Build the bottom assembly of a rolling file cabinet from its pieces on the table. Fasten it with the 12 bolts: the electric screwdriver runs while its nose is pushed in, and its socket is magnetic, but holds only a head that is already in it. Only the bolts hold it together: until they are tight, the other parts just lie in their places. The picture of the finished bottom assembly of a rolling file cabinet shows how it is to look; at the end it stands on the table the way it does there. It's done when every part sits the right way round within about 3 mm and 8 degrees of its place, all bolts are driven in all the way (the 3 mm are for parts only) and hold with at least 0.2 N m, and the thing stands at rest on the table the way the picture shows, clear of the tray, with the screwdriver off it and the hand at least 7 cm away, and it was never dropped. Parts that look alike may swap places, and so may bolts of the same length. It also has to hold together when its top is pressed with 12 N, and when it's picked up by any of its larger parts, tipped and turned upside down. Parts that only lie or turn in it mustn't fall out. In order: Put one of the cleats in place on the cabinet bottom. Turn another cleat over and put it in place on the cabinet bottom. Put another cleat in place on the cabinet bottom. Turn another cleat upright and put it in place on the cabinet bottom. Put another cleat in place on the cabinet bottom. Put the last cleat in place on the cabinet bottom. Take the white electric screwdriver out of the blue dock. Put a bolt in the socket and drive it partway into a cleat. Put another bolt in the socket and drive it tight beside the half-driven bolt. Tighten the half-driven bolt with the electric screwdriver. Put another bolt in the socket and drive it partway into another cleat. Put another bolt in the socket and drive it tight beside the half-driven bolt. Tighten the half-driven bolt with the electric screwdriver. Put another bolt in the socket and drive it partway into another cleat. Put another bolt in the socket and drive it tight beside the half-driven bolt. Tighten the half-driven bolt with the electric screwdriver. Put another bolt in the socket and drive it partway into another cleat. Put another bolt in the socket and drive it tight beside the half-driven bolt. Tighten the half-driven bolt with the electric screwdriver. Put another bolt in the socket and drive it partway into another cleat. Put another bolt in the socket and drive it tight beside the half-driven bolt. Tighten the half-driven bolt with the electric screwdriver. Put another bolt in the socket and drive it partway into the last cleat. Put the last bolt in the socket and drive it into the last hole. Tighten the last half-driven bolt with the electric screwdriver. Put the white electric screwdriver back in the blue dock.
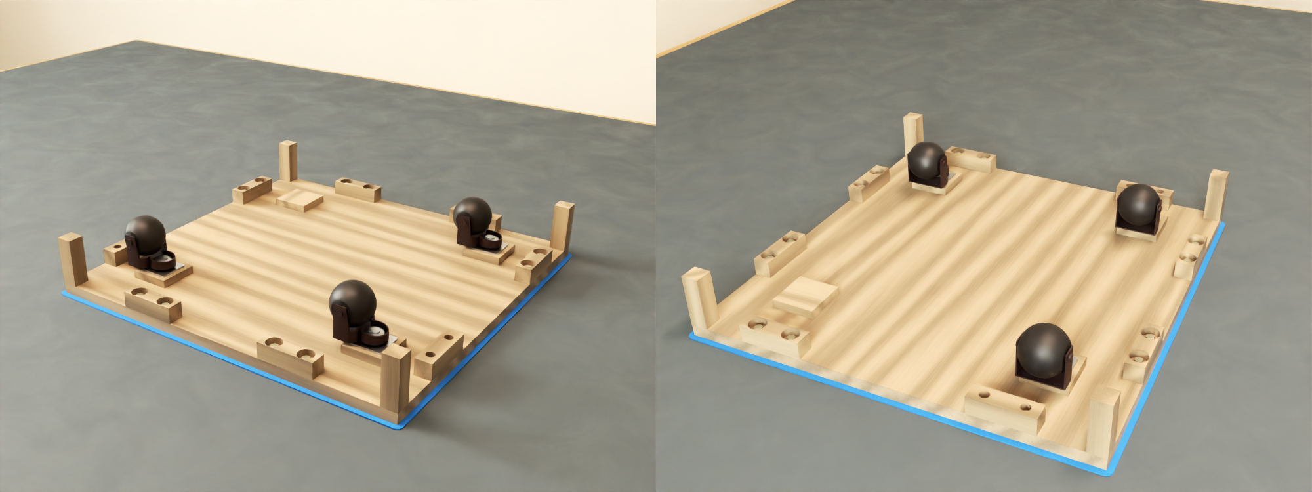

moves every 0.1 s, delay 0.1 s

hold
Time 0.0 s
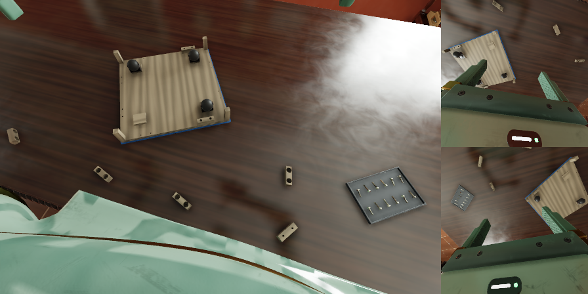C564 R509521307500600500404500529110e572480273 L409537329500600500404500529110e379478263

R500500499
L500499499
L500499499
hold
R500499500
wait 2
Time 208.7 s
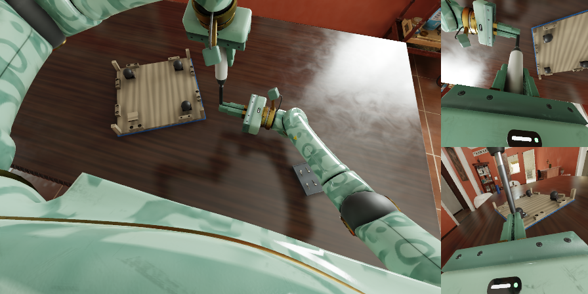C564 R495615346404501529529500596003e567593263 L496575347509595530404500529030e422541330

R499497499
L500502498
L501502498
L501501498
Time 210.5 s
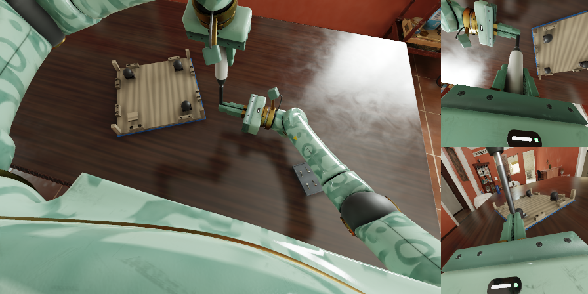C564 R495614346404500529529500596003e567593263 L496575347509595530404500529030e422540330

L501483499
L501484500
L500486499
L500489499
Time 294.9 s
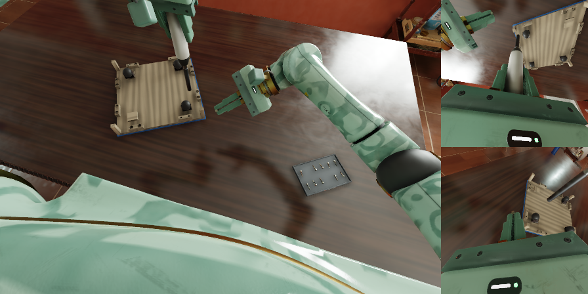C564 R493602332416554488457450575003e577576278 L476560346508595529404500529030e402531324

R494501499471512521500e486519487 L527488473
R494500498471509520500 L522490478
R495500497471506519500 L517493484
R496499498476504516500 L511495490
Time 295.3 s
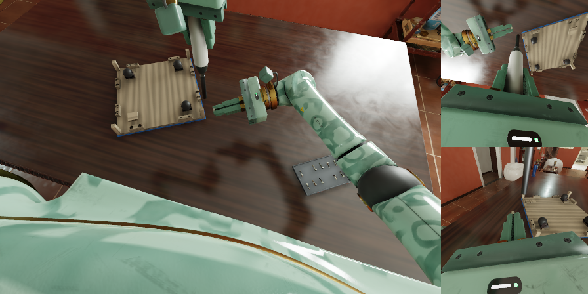C564 R491603332403520486482479596003e572583273 L487556336508595529404499529030e413524328

R496499499483502512500e483510495 L506497494
R497500499490501507500 L503498496
R498500499495500503500e490504498 L503498497
R500500499498500501500
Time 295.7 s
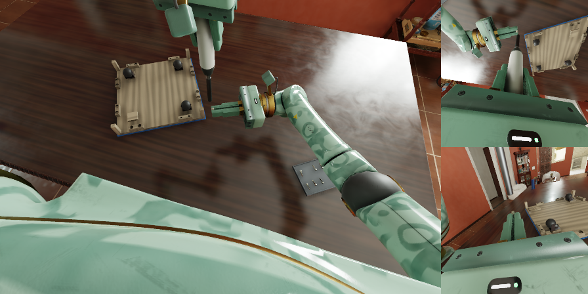C564 R490603332401501486486499599003e566587271 L490555334509595529404500529030e416522329

R500499499
hold
hold
hold
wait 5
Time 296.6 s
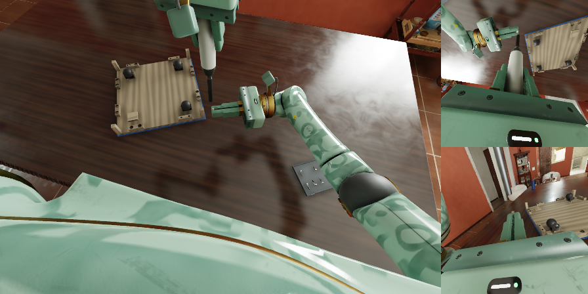C564 R490603332401501486486500599003e565587271 L490555334509595529404500529030e417521329

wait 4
L500499499
L501504498
L502512498
L502515498
L502514498
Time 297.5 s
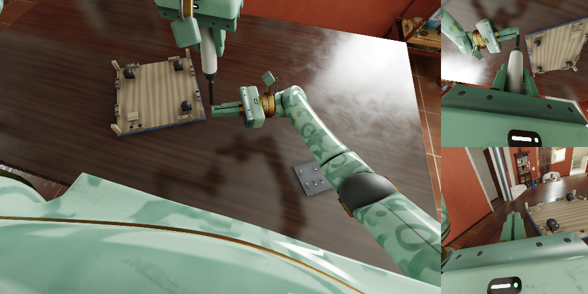C564 R490603332401501486486500599003e565587271 L490558333508595529404500529030e417523329

L501511499
L500508499
L500505499
L500504499
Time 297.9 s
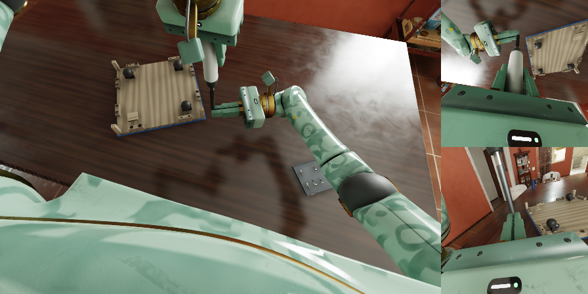C564 R490603332401501486486500599003e565587271 L491563333509595529404500529030e417527329

R500498500500500501509 L500505499
L500506499
L499505499e500509500
hold
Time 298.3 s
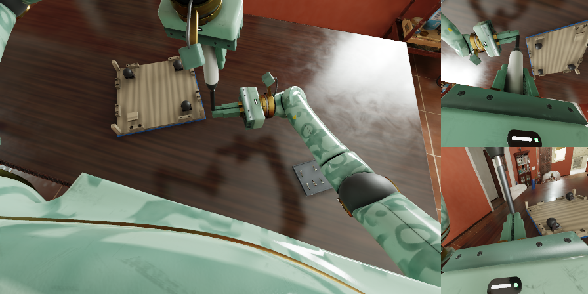C564 R490603332401501486486500599003e564587271 L491565333509595530404500529030e417528329

L499503498
L501503498
L501501498
L500498499
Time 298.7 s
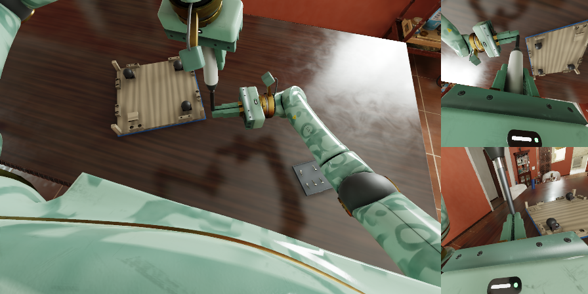C564 R490603332401501486486500599003e564587271 L491565333508595530404499529030e417530330

L499498499
L499500499
hold
R500499499500500500500
hold
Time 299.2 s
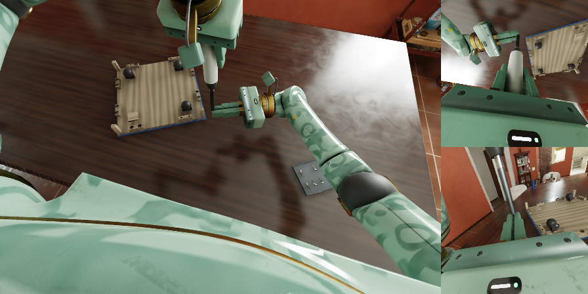C564 R490603332401501486486500599003e564587271 L491564333509595530404500529030e417529330

hold
hold
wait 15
R500498500500500500517
hold
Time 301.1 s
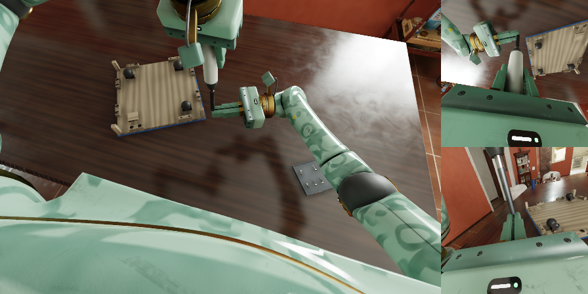C564 R490603332401501486486500599003e564587271 L491564333509595530404500529030e417529330

hold
hold
R503501499 L500493500
R510501499e501504497 L500484501
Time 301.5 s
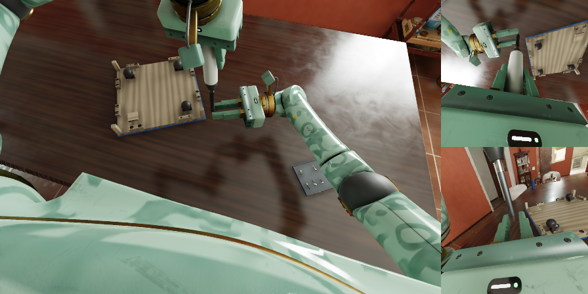C564 R490603332401501486486500599020e564587271 L491565333509595529404500529030e417529330

R519503499502500499500 L494483507
R526506498507500496500 L481492519500499499500
R531509495513499492500 L470502530501498499500
R533511491520497487500 L464508535501497500500
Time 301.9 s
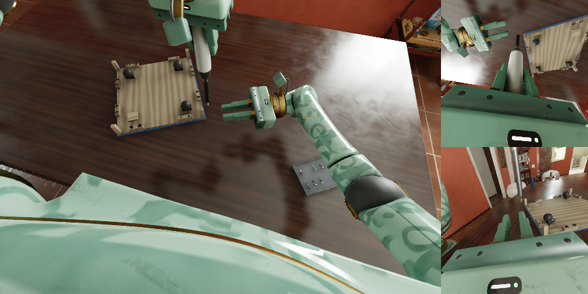C564 R498604332401506487486493599020e568588270 L485560339509595529404501528030e413527328

R535512489525496483500 L464510536e472522488
R535511489527494482500e527500486 L464512535500498500500
R535511489527492482497 L463514535500497500500
R534510488526489482509 L461512535
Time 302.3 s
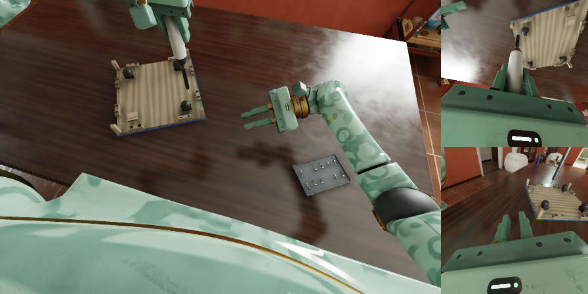C564 R513609327407534488474463589020e580588264 L470565354508595529403501525030e401536323

R534511486525488481497 L461511535500497501500
R534510486524486481500 L463511536
R534511487522484482497 L463511536501498500500
R534511488521483482500 L461512537501497500500
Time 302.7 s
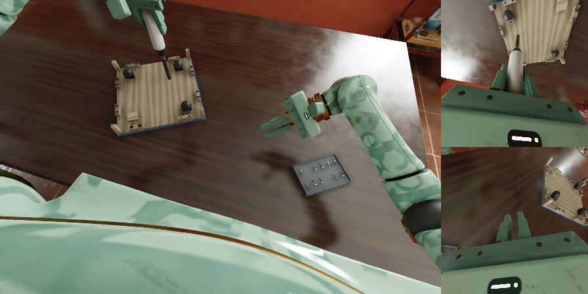C564 R528614322423563490447445565011e591586258 L454571370507595529402500522030e393541318

R534511488520482481497e515495490 L461512537501497500500
R534510487518480480500 L463511536501498500500
R533509485516479480504 L464511535501498500500
R532511484515478480500 L464512534501497500500
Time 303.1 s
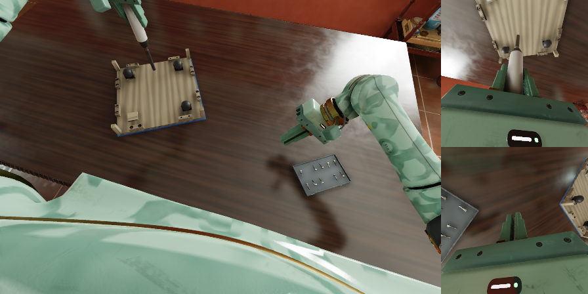C564 R542618316446584493419450530007e598584254 L438576386506595530402501518030e391545315

R532513484513477480500e510499488 L465512535501497500500
R532513484511477480500 L465511536
R531512485509477480500 L466509536501498500500
R530512485507477481500 L469507533501497500500
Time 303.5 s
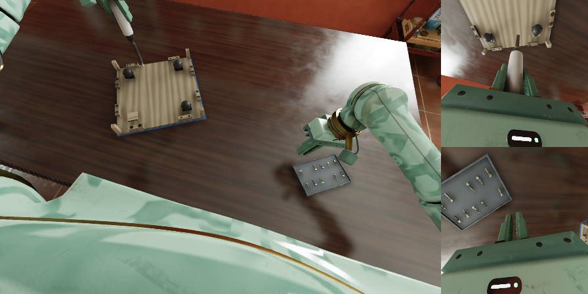C564 R556624309475597497404475492009e603583248 L422582401506595530401501515030e394546317

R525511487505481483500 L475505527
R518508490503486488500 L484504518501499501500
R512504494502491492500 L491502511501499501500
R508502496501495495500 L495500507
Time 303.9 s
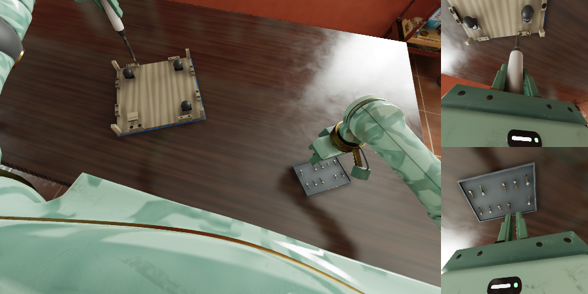C564 R565628305496600500406497467009e606582244 L413585411505595530401501513030e402544322

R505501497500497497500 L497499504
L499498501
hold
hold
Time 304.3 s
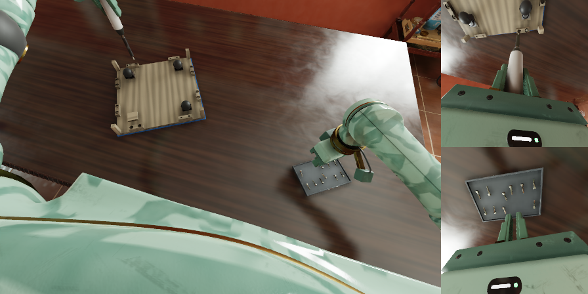C564 R567628304500600501407500463009e607581243 L411586412504595531401501512030e405544324

hold
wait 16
R504499501
R510499502
R513499502
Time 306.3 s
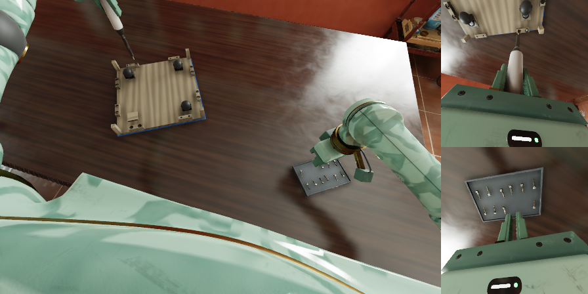C564 R567628304500600501407500463009e607581243 L411586412504595531401501512030e405544324

R512500502
R507500502
hold
R501499500
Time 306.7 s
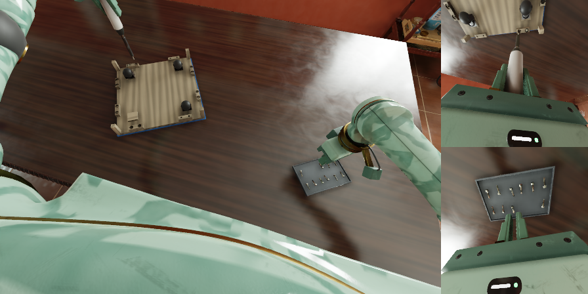C564 R572629305500600501407500463009e608580243 L411585412504595531401501512030e404544324

hold
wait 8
R500502499e497504499
R500509498499501500500
R500514498499502500500
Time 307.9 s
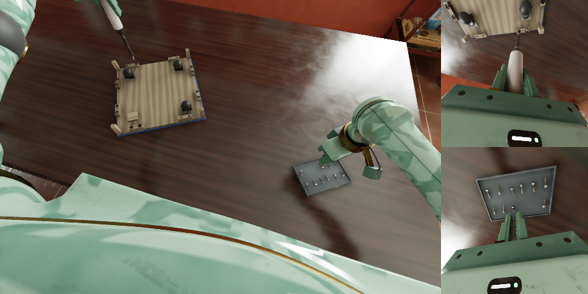C564 R572629305500600501407500463009e608581242 L411585412504595531401501512030e405543324

R500514499500502500500
R500511500
R500508499
R500505499
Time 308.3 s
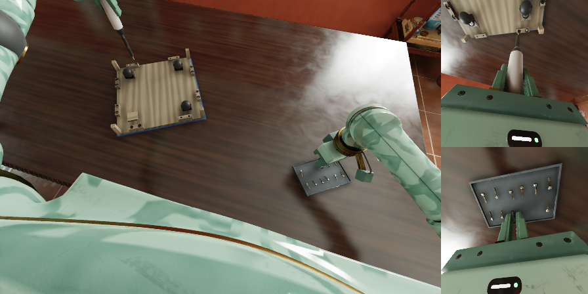C564 R572635305500600500406500465009e606583241 L411585412504595531401501512030e404544324

hold
hold
R501500500500501500497
hold
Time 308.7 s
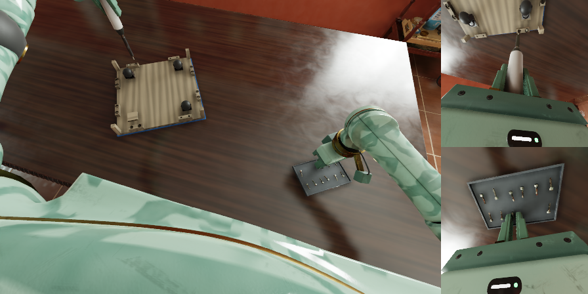C564 R572636305500600500406500465009e606584241 L411585412504595531401501512030e405543324

R500500499500500500500
R500500499500500500497
hold
hold
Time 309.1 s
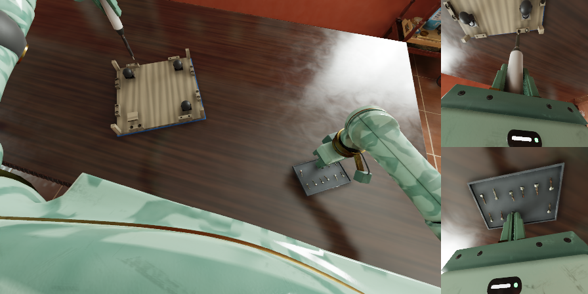C564 R572636305500600500406500466002e606584241 L411585412504595531401501512030e405543324

R500499499500500500504
hold
R500500500
R500500500
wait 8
R500497499500500500509
R500493499
R500490499
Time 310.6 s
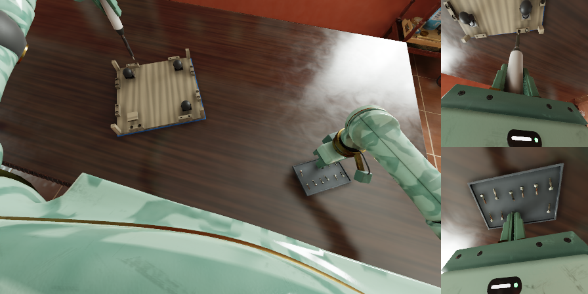C564 R572635305500600500406500466002e606584241 L411585412504595531401501512030e404543324

R500490498500499500509
R500492498
hold
hold
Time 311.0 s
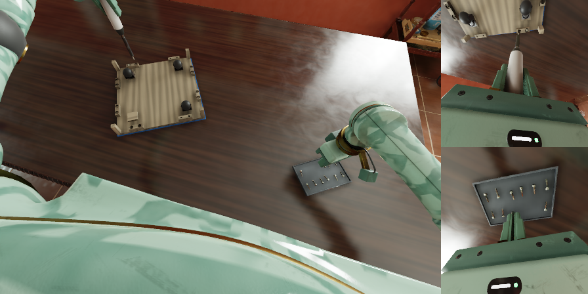C564 R572632305500600500406500465003e607582241 L411585412504595531401501512030e405543324

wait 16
L500499499
L499505499
L499511498
L499513498
